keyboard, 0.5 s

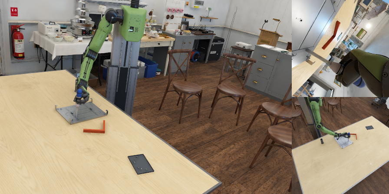R -335 760 1511, -40 3 -91, 91 6 -40, 9, tips 16 35 122, 23 61 124, 6 58 123, -11 43 54. Base. Camera 1657, 6 40 91, 99 -15 0

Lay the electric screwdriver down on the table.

> x9
